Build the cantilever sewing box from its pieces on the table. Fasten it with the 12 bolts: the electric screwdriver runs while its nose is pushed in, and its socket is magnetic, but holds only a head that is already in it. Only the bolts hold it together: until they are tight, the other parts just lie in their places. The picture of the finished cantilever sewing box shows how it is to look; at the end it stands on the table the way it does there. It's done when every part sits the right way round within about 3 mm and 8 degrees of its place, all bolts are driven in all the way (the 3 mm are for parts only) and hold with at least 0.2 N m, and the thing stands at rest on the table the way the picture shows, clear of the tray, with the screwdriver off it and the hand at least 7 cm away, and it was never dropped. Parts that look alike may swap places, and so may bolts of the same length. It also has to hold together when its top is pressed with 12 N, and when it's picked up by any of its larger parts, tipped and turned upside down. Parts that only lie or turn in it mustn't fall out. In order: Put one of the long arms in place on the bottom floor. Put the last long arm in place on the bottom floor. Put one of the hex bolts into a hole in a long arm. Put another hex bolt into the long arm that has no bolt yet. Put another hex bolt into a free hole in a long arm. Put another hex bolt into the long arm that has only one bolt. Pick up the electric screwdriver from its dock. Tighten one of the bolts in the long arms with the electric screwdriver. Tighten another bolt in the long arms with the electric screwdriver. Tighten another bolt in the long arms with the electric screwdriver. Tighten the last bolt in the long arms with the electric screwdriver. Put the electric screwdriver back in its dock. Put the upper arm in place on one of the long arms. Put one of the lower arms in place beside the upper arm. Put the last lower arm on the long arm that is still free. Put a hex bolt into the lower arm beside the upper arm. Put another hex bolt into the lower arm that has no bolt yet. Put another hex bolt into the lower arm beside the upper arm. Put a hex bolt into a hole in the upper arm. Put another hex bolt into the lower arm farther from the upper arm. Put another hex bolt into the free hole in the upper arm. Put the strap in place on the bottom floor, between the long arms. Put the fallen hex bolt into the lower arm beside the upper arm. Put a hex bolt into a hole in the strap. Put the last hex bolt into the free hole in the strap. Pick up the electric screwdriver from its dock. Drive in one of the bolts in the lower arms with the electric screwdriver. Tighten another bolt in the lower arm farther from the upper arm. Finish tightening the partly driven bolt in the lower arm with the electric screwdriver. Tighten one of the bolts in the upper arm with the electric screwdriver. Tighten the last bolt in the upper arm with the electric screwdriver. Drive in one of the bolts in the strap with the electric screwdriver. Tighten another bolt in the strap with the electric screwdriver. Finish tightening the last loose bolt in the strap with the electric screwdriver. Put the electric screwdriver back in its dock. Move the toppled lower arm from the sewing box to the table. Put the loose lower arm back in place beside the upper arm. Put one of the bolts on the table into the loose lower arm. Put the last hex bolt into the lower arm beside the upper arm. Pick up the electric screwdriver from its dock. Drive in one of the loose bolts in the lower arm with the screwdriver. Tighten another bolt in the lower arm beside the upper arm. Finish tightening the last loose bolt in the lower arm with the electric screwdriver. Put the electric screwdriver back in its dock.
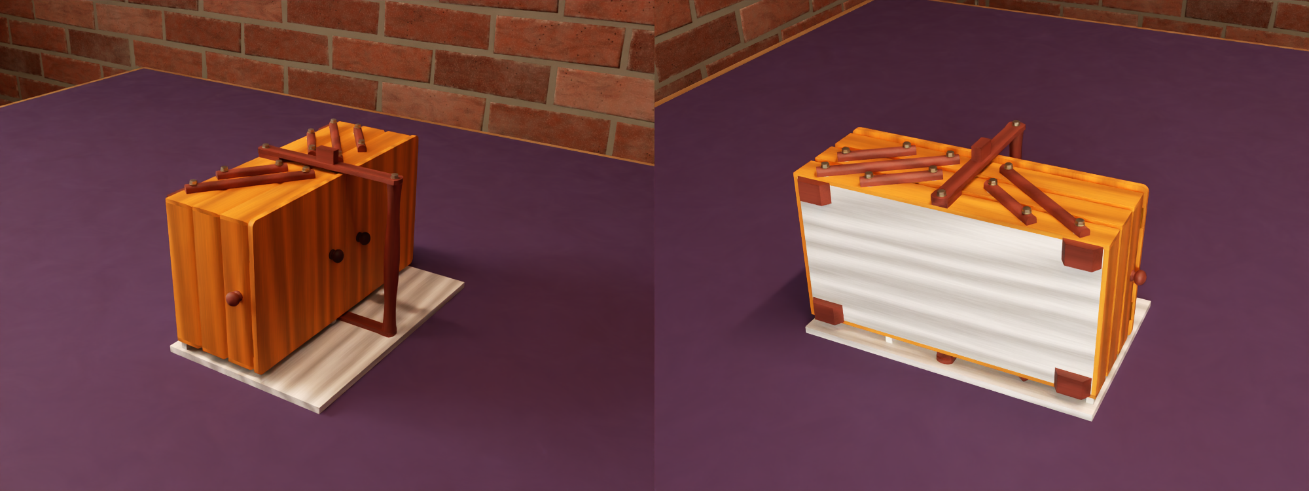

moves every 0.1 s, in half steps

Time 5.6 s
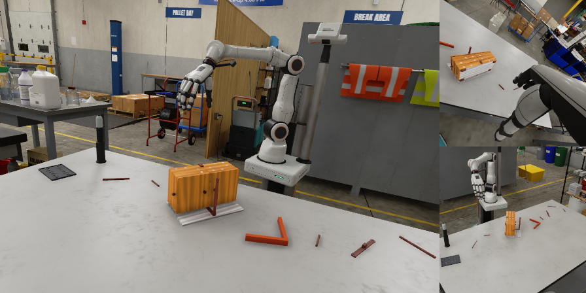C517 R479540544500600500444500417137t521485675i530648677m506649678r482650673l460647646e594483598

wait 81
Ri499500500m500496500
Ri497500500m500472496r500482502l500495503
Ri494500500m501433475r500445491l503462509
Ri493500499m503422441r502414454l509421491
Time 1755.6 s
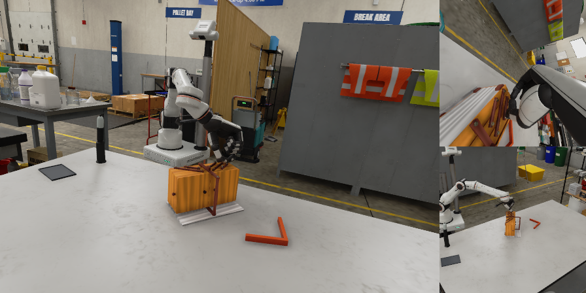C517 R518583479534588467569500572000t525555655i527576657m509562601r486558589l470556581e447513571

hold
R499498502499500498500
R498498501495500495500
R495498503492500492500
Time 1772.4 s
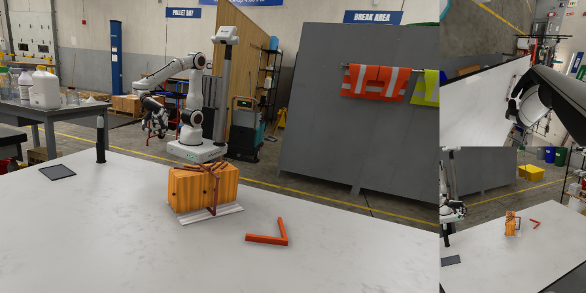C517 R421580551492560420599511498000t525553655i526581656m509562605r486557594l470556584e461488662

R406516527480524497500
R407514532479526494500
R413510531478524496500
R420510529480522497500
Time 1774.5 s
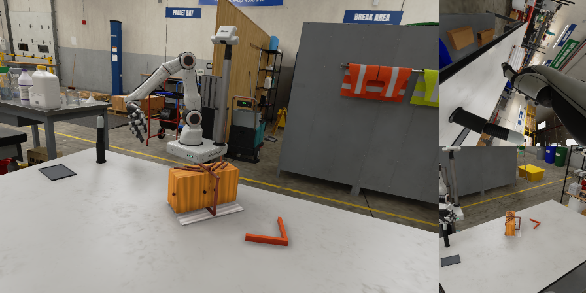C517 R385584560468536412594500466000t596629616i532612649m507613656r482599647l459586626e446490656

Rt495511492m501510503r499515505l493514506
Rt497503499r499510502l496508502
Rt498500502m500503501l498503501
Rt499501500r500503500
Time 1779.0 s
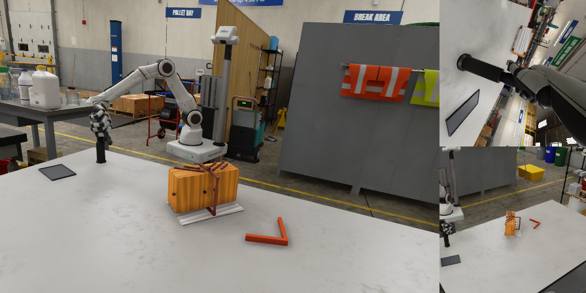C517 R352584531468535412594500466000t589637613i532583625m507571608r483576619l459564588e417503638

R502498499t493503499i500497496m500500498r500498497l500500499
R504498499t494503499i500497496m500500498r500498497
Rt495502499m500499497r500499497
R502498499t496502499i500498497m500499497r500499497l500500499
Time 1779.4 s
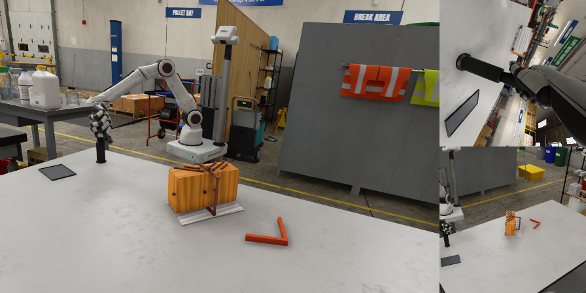C517 R352584530468535412594500466000t581641612i532579621m507569606r483573615l459564587e417503638

Rt497501499m500500497r500499497l500500499
R502498499i499498497m500500497r500499497
R502498499m500500497r500499497l500500499
Rt502499500i499498497m500500497r500499497l500500499
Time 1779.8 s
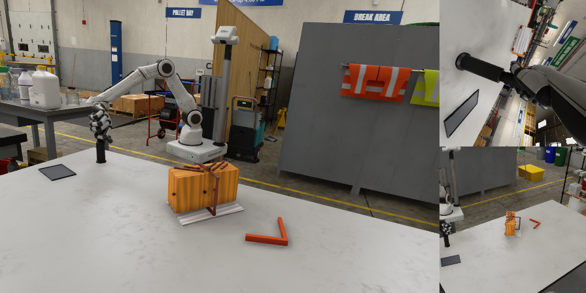C517 R352584529469535412594500466000t578642611i532578619m507568603r483572611l459564586e417503638

R502498499t506497501m500500497r500499497l500500499
Rt510496502i500498497m500500497r500499497l500500499
Rt512495503i500498497m500500497r500499497l500500499
Ri500498497m500500497r500499497l500500499
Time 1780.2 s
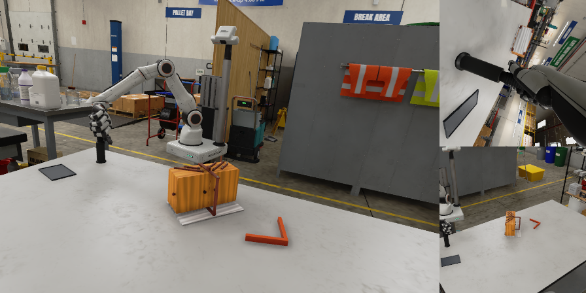C517 R352584529469535412594500467000t585639612i532576618m507567602r483571608l459564585e417503638

Ri500498497m500500497r500499497l500500499
R502494501i500498497m500500497r500499497l500500499
R504484501m500500497l500500499
R503472503t500499500i500498497m500500497r500499497l500500499
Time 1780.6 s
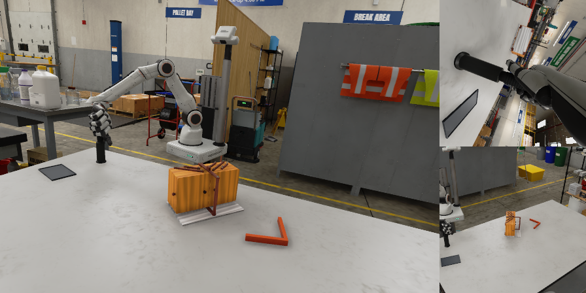C517 R352584529469535412594500466000t591637613i531574617m507566601r483570604l459564584e417503638

R503458503m500500497l500500499
R501450502504500499500i500498497m500500497r500499497l500500499
R501440502i500498497m500500497l500500499
R501434504502500501500m500500496r500500497
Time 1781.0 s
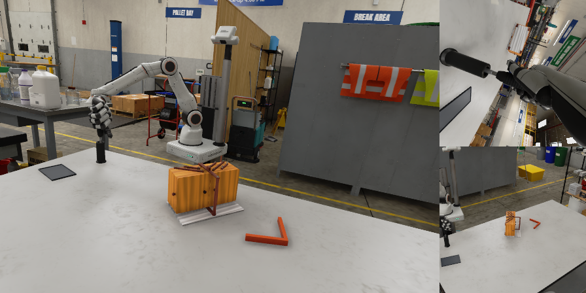C517 R353575529468536412594500466000t589637612i531572616m507565600r483569601l459564582e422500640

R501430504i500499496l500500499
R499434502i500499496m500500496r500500497
R499440502i500499496l500500499
R502446501i500499496r500500498
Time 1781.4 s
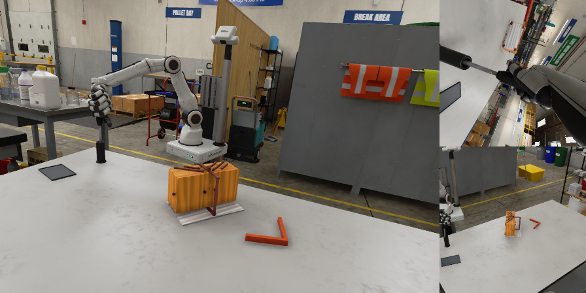C517 R352561529468535412594500465000t590637612i531571615m507563598r483569598l459564581e426497642

R501456502i500499497m500500496r500500498l500500499
R502468501i500499497r500500498
R500484500r500500498l500500499
Ri500499496m500500496r500500498
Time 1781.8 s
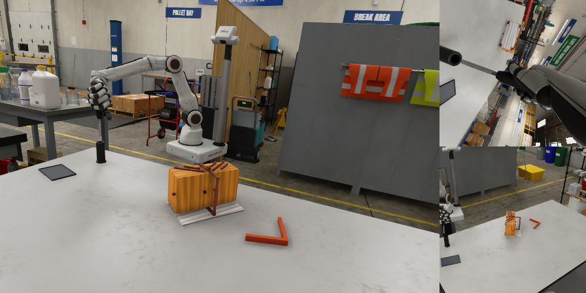C517 R352553529468536412594501466000t590637612i531569614m507562596r483569596l459564580e427497643

R501498502i500499496r500500498l500500499
Rr500500498
Ri500499496m500500496r500500498
Rr500500498l500500499
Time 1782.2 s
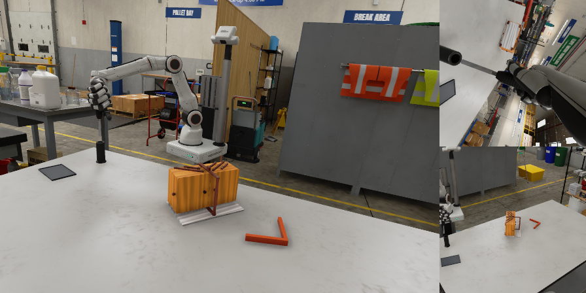C517 R352553529468536412594501466000t590637612i531568613m507561594r483568595l459564579e427497643

Ri500499496r500500498
Ri500499496m500500496r500500498
Rr500500498l500500499
Ri500499496r499500498
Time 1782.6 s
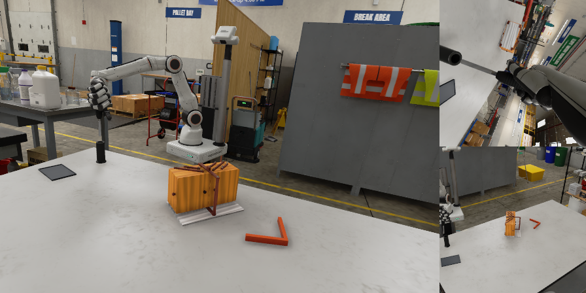C517 R352553529468536412594501466000t590637612i531566612m507560592r483567594l459564578e427497643

Rm500500496r499500497
Ri500499496l500500499
hold
Ri500499496m500501496r500500497
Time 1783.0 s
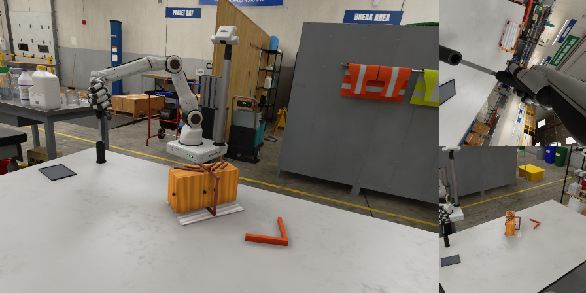C517 R352553529468536412594501466000t590637612i531565611m507559590r482565592l459564577e427497643

Rl499500499
Rm500501497
Ri500499496m500501497r500500497
Rl500500499
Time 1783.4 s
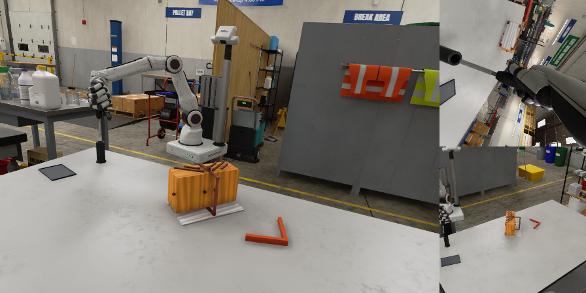C517 R352553529468536412594501466000t590637612i531563610m507558589r483564591l458564576e427497643

Rm500501497
Ri500499496m500501497r500501497
Rm500501497l500500499
Ri500499496m500501497r500501497
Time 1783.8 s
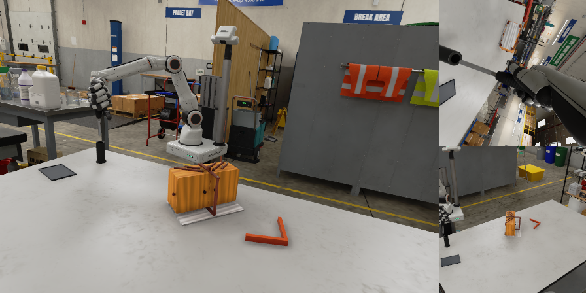C517 R352553529468536412594501466000t590637612i531562609m507557588r483563590l458564575e427497643

Ri500500496m500501497
Ri501500496m500501497r500501497l500500499
Ri501500496m500501497
Rm500501497r500501497
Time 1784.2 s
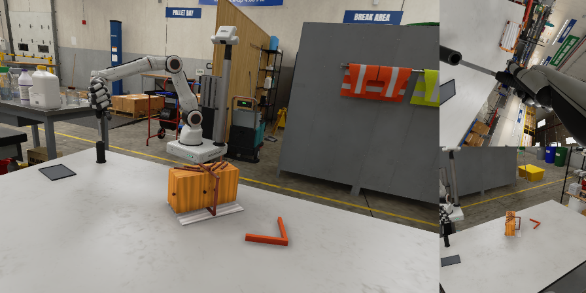C517 R352553529468536412594501466000t590637612i531561608m508557586r483562589l458564574e427497643

Ri500500496m500501497r500501497l500500499
Ri500500496m500501497
Rm500501497r500501497
Ri500500496m500501497
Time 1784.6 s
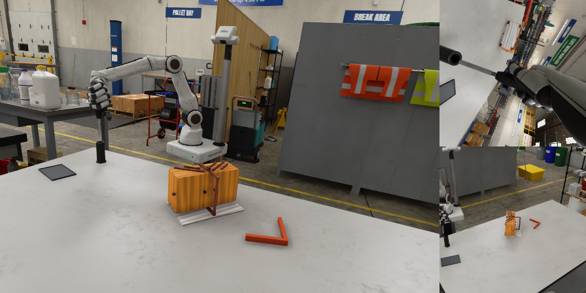C517 R352553529468536412594501466000t590637612i531560607m508556585r483561588l458563574e427497643

Rm500501497l500500499
Ri500500496m500501497r499501497
Ri500500496
R509492498502498499500m500501497
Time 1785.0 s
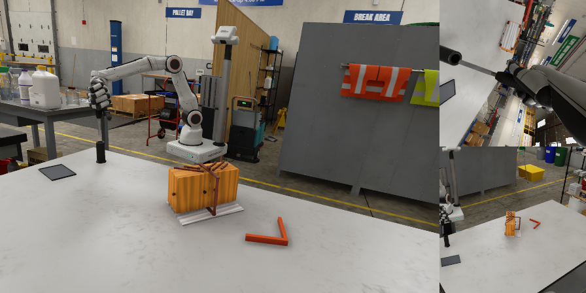C517 R352553529468536412594501466000t590637612i531559606m508556584r483561587l458563573e427497643

R519484490502496499500i500500495r500501497l500500499
R534480482502494499500m500501497
R545482477502494499500
R557482469502492499500i500500495m500501497r500501497
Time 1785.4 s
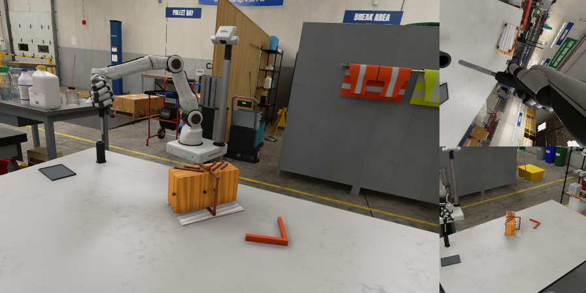C517 R359550525472537412595500469000t590637612i531558605m508555583r483560586l458563572e429496642

R567482464502490499500l500500499
R576486460503488497500m499501497
R583488457503486497500i500500495r500501497
R586486456503486497500m500501497
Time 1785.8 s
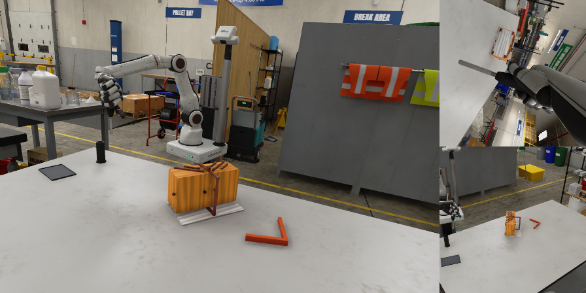C517 R376548516479539410597499477000t590637612i531557604m507555582r483559585l458562572e434495641

R585484458503486497500m500501497l500500499
R585484460501488496500i500500495m500501497r499501497
R587486460501488498500
R589488461501488498500m500501497
